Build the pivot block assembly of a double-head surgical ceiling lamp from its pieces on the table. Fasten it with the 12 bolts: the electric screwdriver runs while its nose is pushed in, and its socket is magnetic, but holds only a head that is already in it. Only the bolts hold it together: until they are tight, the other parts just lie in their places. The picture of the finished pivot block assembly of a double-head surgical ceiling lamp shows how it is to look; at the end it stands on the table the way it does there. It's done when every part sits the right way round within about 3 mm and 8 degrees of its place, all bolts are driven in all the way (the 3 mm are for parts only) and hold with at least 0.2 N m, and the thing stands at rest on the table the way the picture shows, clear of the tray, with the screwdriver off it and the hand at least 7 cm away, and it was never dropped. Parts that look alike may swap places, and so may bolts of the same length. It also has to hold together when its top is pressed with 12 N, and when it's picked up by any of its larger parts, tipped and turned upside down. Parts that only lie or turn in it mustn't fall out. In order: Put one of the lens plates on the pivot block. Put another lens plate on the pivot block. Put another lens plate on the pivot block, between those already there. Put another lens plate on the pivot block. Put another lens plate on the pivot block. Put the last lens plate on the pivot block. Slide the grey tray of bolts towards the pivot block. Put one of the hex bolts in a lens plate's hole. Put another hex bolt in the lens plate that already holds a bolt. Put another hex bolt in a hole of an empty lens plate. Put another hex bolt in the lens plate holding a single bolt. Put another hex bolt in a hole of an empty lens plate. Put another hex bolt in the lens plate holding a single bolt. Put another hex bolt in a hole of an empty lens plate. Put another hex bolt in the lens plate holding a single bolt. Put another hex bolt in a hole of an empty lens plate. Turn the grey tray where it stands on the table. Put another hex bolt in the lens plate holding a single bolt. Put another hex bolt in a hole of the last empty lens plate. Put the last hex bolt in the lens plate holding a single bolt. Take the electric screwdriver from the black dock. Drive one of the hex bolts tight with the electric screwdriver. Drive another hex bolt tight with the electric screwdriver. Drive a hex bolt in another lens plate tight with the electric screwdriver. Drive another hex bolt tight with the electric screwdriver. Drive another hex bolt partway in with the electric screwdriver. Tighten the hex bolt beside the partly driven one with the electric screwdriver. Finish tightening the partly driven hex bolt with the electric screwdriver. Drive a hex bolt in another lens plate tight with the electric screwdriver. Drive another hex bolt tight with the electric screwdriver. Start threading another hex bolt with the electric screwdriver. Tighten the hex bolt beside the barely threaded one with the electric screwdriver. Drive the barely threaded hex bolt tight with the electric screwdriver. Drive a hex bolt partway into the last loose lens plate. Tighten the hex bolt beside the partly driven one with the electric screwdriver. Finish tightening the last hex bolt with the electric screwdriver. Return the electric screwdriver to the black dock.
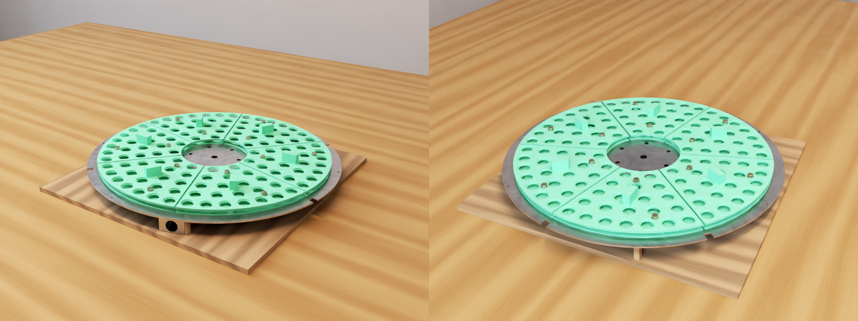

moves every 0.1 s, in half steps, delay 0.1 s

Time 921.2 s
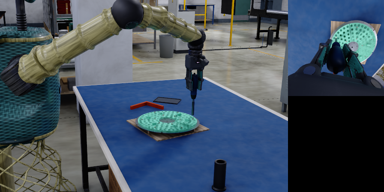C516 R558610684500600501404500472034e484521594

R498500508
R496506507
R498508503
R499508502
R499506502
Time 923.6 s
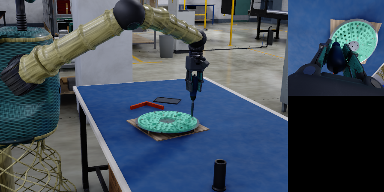C516 R559614685496600499404496472034e486523598

R512502500493500508500
R512504503493500508500
R508504502494500506500
R504502500
R500502500
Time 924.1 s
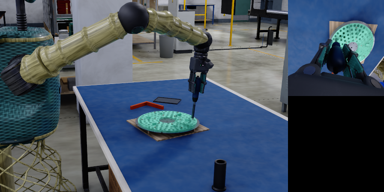C516 R562615685490599494404489473034e489526603

hold
R501500503
hold
hold
R500498500
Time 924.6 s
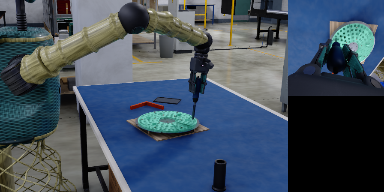C516 R562616686490599494404489472034e489527603

R498498499501500498500
R495498497503500495500
R492498493504500493500
R491498492506500494500
R489498491506500494500
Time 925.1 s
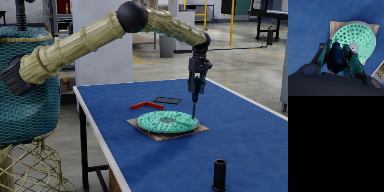C516 R561615684494600497404494472034e488525599

R489498491504500493500
R489500491503500495500
R491500492505500496500
R494500494
hold
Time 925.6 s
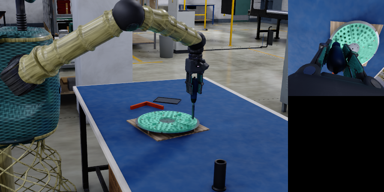C516 R559615682500600502404500472034e485523593

hold
hold
hold
hold
hold
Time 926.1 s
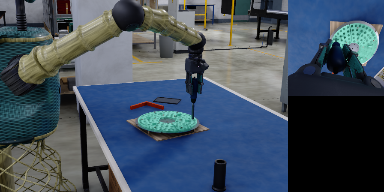C516 R559615682499600502404500472034e485523593

hold
hold
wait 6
R500500500
R502498501
hold
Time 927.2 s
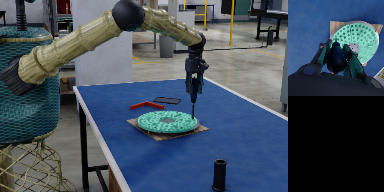C516 R559615682499600502404500472034e485523593

R499496502
R497494501
R500494500
R500494500
R502494501
